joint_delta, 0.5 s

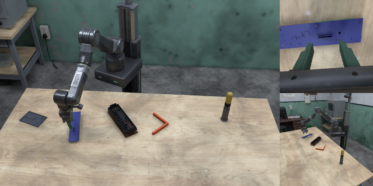R joints -11 61 59 1 66 -111, 676 59 87, -11 -1 -99, 84 53 -10, 49. Torso joints 459. Base. Camera 1584 1017 1344, -68 -37 -64, -46 89 -2

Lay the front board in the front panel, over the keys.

R499511509500480500500 B500500500
